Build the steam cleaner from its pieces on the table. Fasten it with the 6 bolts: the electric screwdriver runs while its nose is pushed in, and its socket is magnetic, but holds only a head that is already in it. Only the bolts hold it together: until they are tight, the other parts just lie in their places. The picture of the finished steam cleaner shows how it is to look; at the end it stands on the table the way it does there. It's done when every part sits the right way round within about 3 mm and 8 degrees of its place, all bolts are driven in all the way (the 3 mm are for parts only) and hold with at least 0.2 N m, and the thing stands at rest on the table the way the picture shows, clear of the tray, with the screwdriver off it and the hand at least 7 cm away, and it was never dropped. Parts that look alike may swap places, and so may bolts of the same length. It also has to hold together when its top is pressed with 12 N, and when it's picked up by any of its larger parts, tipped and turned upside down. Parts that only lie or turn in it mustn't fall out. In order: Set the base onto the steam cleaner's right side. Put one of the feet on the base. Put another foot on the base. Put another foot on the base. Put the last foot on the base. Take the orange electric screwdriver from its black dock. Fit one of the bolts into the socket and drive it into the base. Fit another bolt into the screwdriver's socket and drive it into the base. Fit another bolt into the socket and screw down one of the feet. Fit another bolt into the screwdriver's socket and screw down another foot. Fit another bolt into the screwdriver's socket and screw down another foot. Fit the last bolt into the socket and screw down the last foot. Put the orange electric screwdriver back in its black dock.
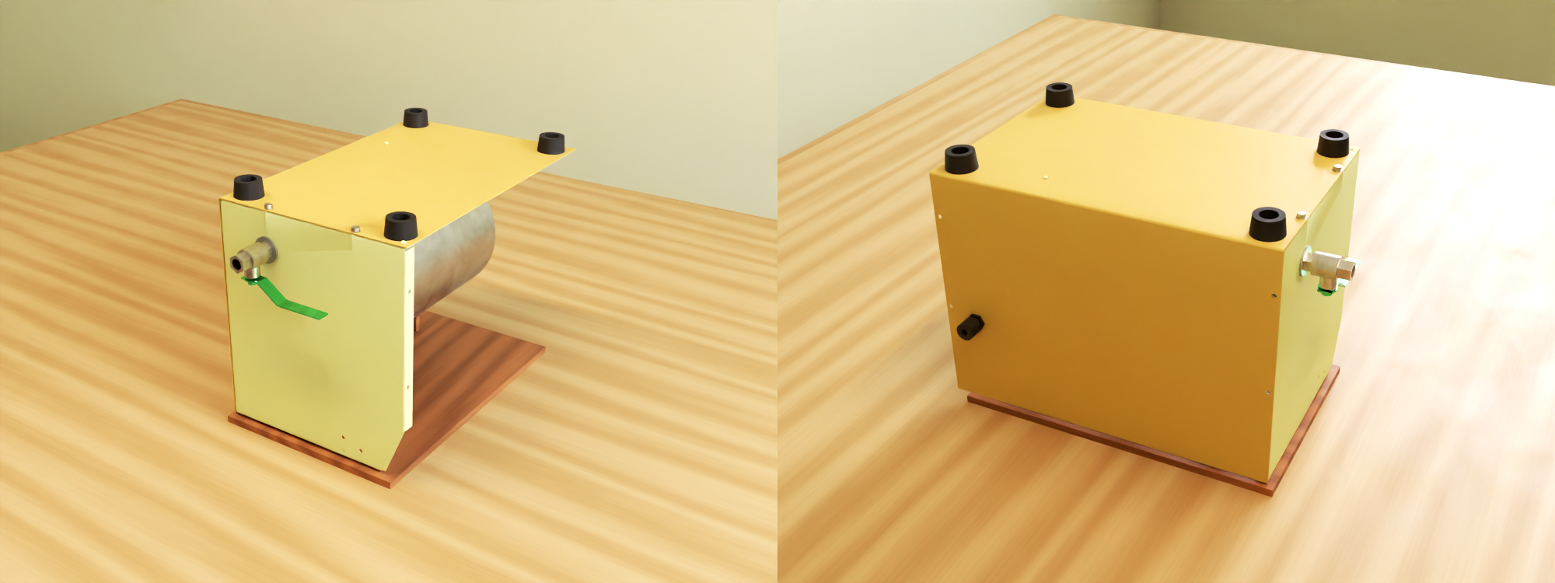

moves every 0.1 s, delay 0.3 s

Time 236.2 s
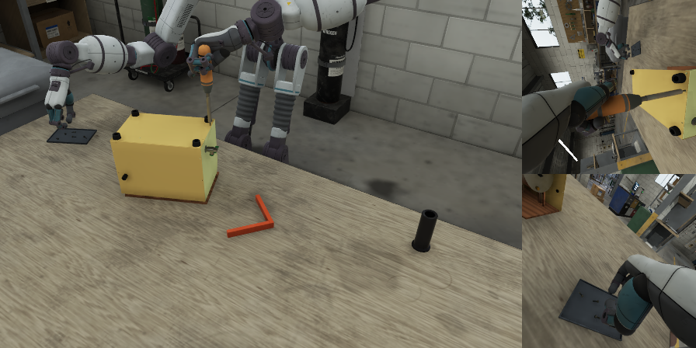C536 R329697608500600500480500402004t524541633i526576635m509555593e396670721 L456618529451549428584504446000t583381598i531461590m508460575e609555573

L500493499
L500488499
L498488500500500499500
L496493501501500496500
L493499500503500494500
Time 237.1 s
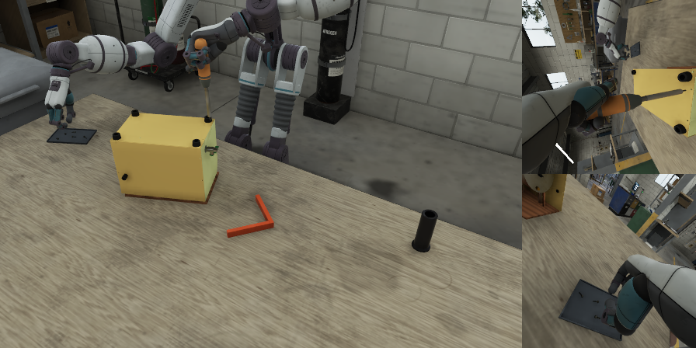C536 R329697608500600500480500402004t524541633i526576635m509555593e396670721 L454615529453552429584500445000t583382598i531461590m508460575e606546572

L493504499503499492500
L497503500502499495500
L500501500
L500499500501500499500
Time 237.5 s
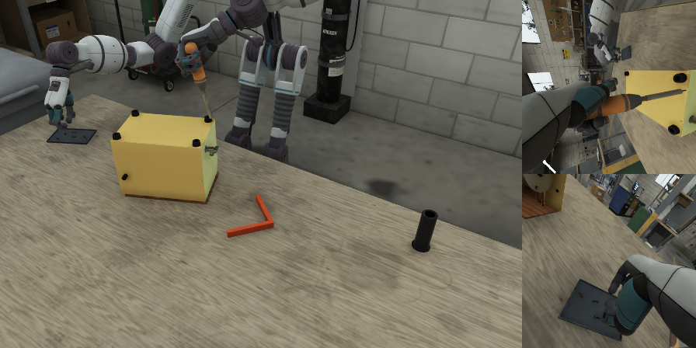C536 R329697608500600500480500402004t524541633i526576635m509555593e396670721 L449618528461561431583491445000t583382598i531461590m508460575e590528570

hold
hold
hold
L500500501
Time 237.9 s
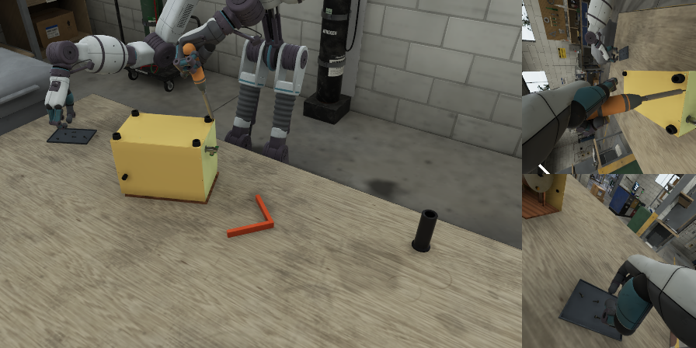C536 R329697608500600500480500402004t524541633i526576635m509555593e396670721 L449618527463562431583489445000t583382598i531461590m508460575e585522570

hold
hold
hold
hold
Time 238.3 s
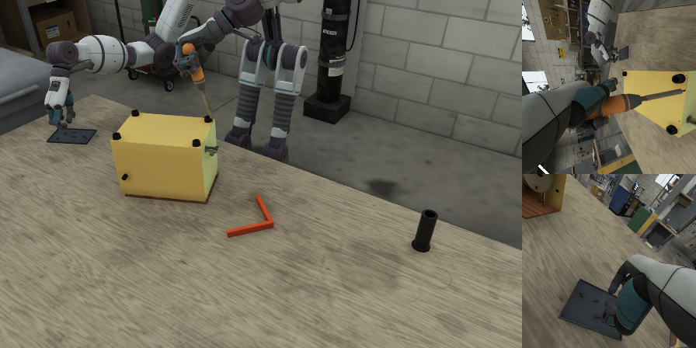C536 R329697608501600500480500402004t524541633i526576635m509555593e396670721 L449619527463562431583489445000t583382598i531461590m508460575e585522570

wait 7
L499501500
L497503499
L496505499
L496506499
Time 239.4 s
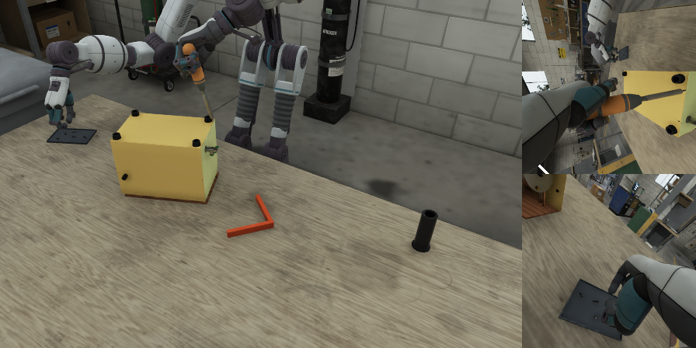C536 R329697608500600500480500402004t524541633i526576635m509555593e396670721 L449619527463562431583489445000t583382598i531461590m508460575e585522570

L497506500
L498505500
L500503500
L501502501
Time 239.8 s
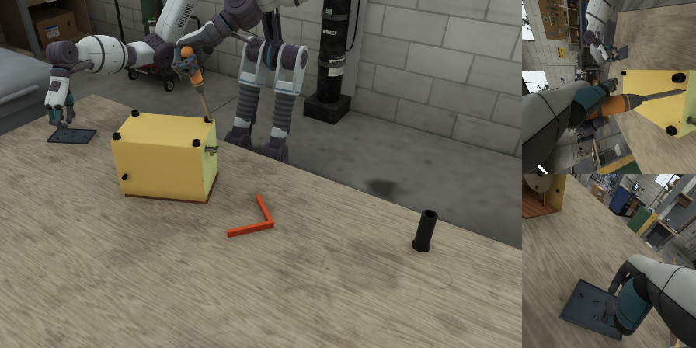C536 R329697608500600500480500402004t524541633i526576635m509555593e396670721 L447621527463563431583489445000t583382598i531461590m508460575e584525568

hold
hold
L500501500
L500500500
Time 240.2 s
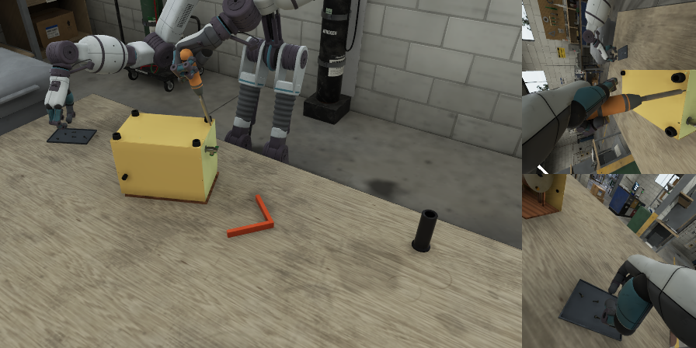C536 R329697608500600500480500402004t524541633i526576635m509555593e396670721 L447622527463563431583489445000t583382598i531461590m508460575e583526568

L500500500
hold
L499500500
hold
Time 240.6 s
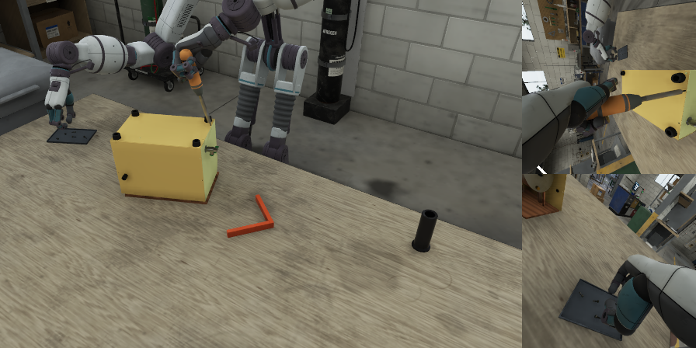C536 R329698608501600500480500402004t524541633i526576635m509555593e396670721 L447622527463563431583489445000t583382598i531461590m508460575e583525568

L499499500
L499499500
hold
L499499499
L501498500500500502500
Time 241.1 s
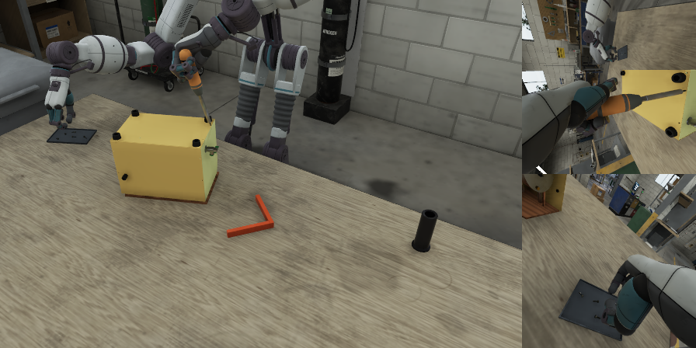C536 R329697608500600500480500402004t524541633i526576635m509555593e396670721 L447622527463563431583489445000t583382598i531461590m508460575e582525568

L506497503499500504500
L511497504498500506500
L514497504498500508500
L514499504498500508500
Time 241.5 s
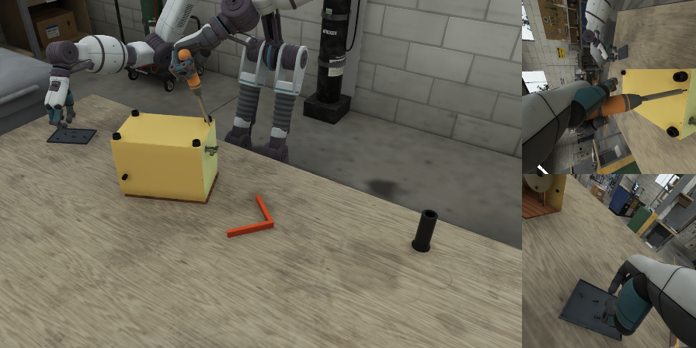C536 R329697608501600500480500402004t524541633i526576635m509555593e396670721 L446622526462562431583490445000t583382598i531461590m508460575e583527568

L513500503498501508500
L512500504497501507500
L512499504497500507500
L510500503498500506500
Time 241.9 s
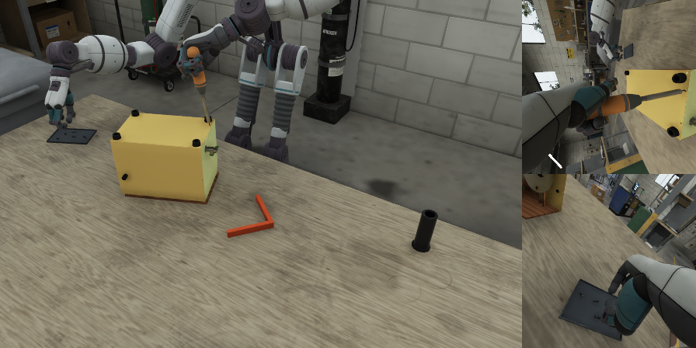C536 R329697608500600500480500402004t524541633i526576635m509555593e396670721 L452620528456555429584497446000t583382598i531461590m508460575e601545570

hold
L501501500
hold
L500501500
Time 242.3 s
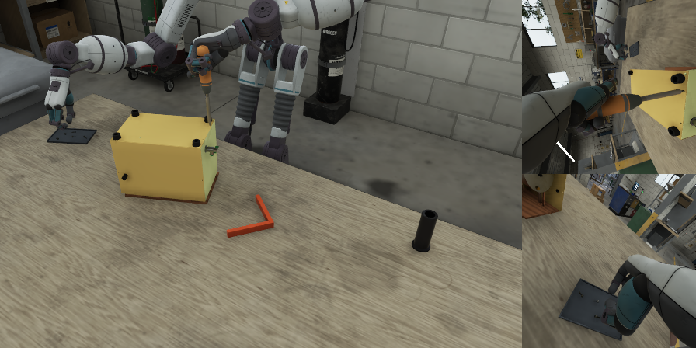C536 R329698608501600500480500402004t524541633i526576635m509555593e396670721 L455619529452550428584503446000t583382598i531461590m508460575e608554573

hold
hold
L500501500
hold
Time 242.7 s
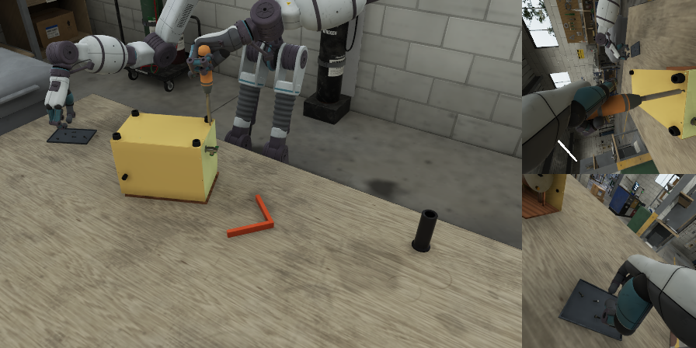C536 R329698608501600500480500402004t524541633i526576635m509555593e396670721 L456619529451549428584504446000t583382598i531461590m508460575e609555573

hold
hold
hold
L500500500
hold
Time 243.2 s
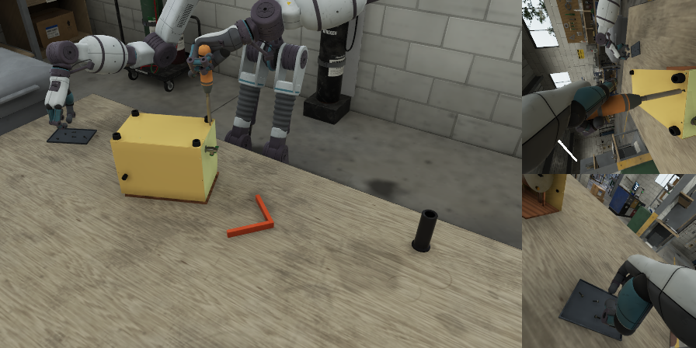C536 R329697608500600500480500402004t524541633i526576635m509555593e396670721 L456618529451549428584504446000t583382598i531461590m508460575e609555573

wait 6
L500498500
L499495500
L499490500
L499488500
L497491500501500498500
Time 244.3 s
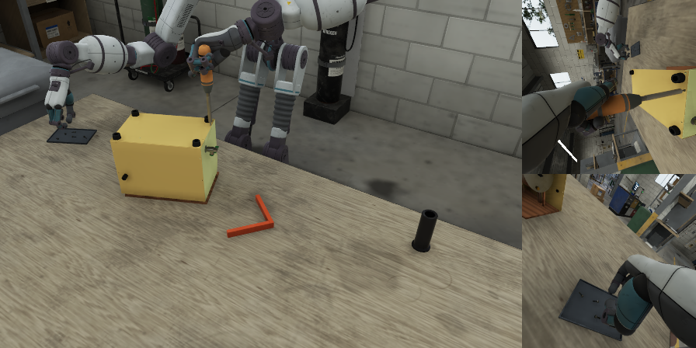C536 R329697608500600500480500402004t524541633i526576635m509555593e396670721 L456618529451549428584504446000t584382598i531461590m508460575e609555573

L495496500501500496500
L492500498502500493500
L491505497503500491500
L489506497504500490500
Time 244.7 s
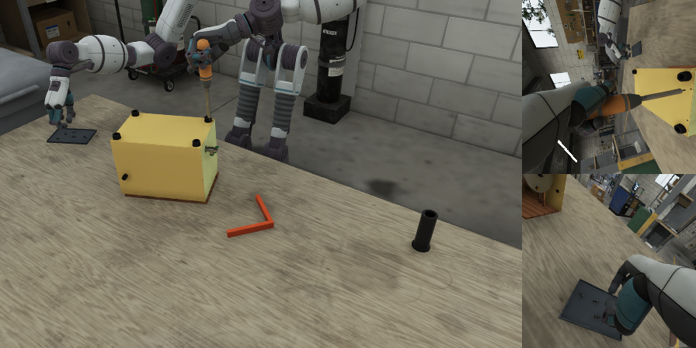C536 R329697608500600500480500402004t524541633i526576635m509555593e396670721 L455614529452550428584502445000t584382598i531461590m508460575e608550573

L489507498504500489500
L491504498503500491500
L495504499503499493500
hold
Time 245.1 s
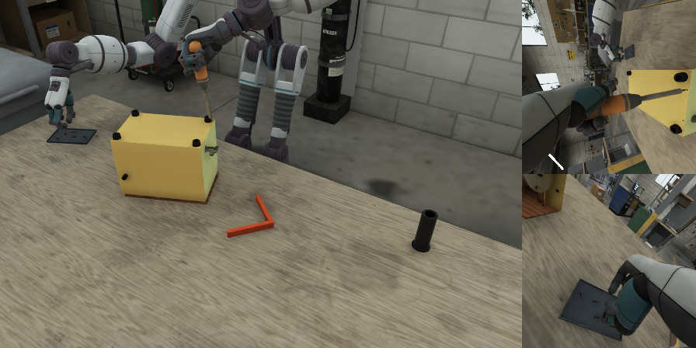C536 R329697608500600500480500402004t524541633i526576635m509555593e396670721 L451617528457557430583494445000t584382598i531461590m508460575e597535571

L500500500501500498500
hold
hold
hold
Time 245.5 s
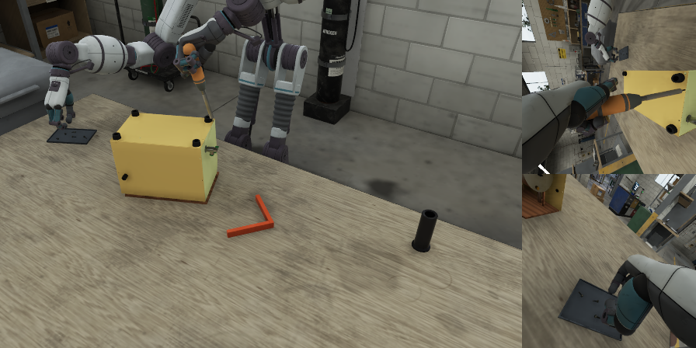C536 R329698608501600500480500402004t524541633i526576635m509555593e396670721 L449619527463562431583489445000t584382598i531461590m508460575e586523570

hold
hold
hold
hold
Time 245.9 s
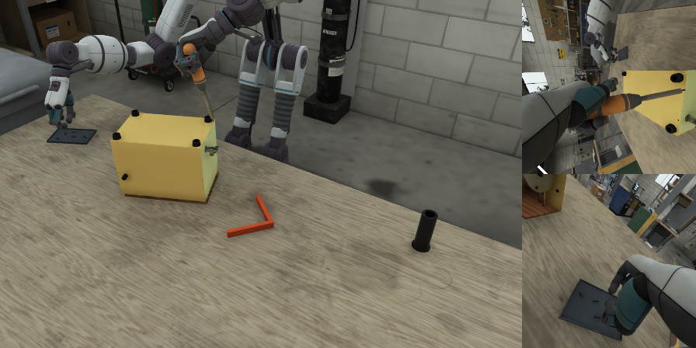C536 R329697608500600500480500402004t524541633i526576635m509555593e396670721 L449618527462562431583489445000t584382598i531461590m508460575e585521571

hold
hold
hold
hold
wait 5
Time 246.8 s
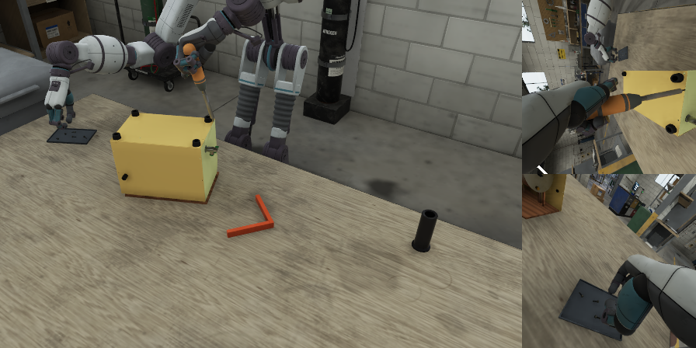C536 R329697608500600500480500402004t524541633i526576635m509555593e396670721 L449619527462562431583489445000t584382598i531461590m508460575e585521570

L499501500
L497503500
L495505499
L495505499
L496505499
L499505500
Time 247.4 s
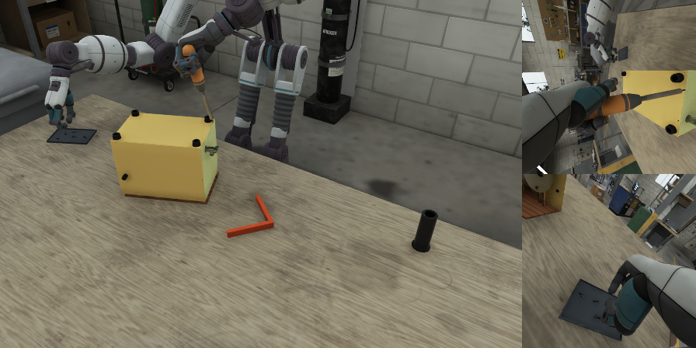C536 R329697608500600500480500402004t524541633i526576635m509555593e396670721 L449620527463562431583489445000t584382598i531461590m508460575e584522570

L500504501
hold
hold
hold
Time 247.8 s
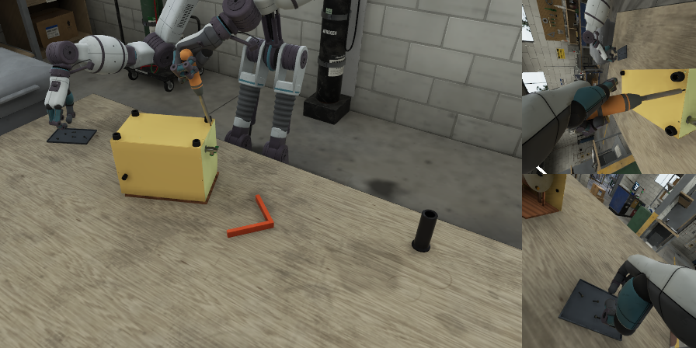C536 R329697608500600500480500402004t524541633i526576635m509555593e396670721 L447622526463562431583489445000t584382598i531461589m508460575e583525568

hold
L500500499
hold
L499499500
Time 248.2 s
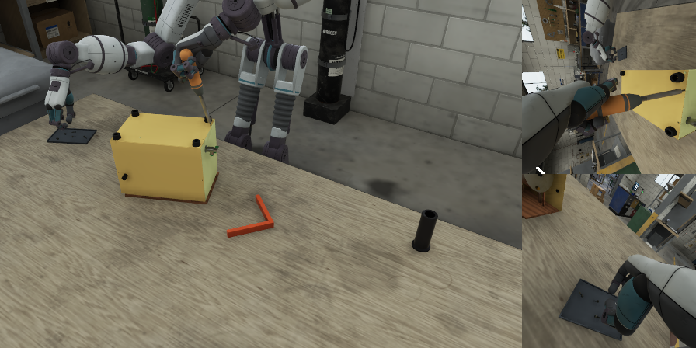C536 R329698608501600500480500402004t524541633i526576635m509555593e396670721 L447622527463563432582488445000t584382598i531461589m508460575e583525568

hold
L499499500
hold
L499500499
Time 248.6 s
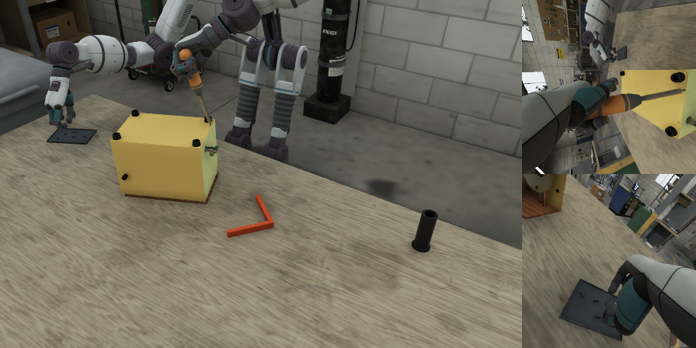C536 R329698608501600500480500402004t524541633i526576635m509555593e396670721 L447622527463563432582488445000t584382598i531461589m508460575e582524568

hold
L499499500
L501499502500500501500
L506498503499500504500
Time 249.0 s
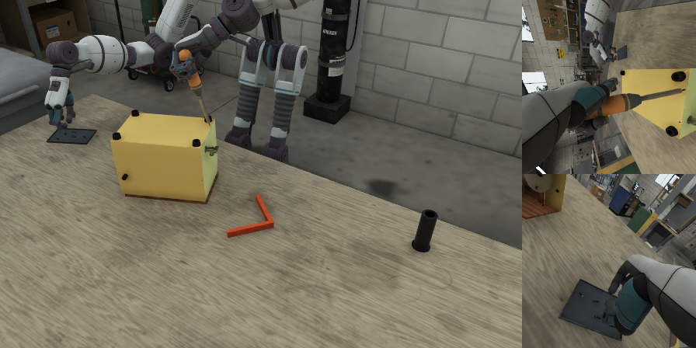C536 R329697608500600500480500402004t524541633i526576635m509555593e396670721 L446622526463562431583489445000t584382598i531461589m508460575e582525568

L511498504498500507500
L514498503498500508500
L514499503498500508500
L512499503498500508500
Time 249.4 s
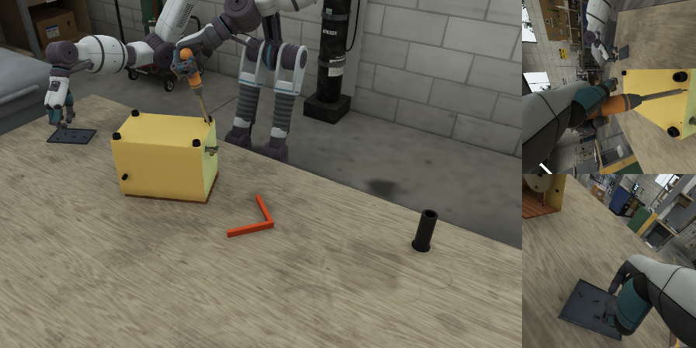C536 R329698608501600500480500402004t524541633i526576635m509555593e396670721 L447621527461560431583491445000t584382598i531461589m508460575e586529568

L512500504498500508500
L513500504498500508500
L511500503498500506500
hold
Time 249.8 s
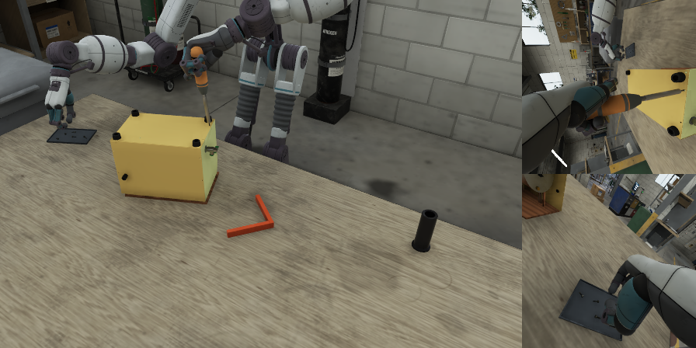C536 R329697608501600500480500402004t524541633i526576635m509555593e396670721 L452620528455554429584499445000t584382598i531461589m508460575e600544570

hold
L499501500
L500501500
L501500500
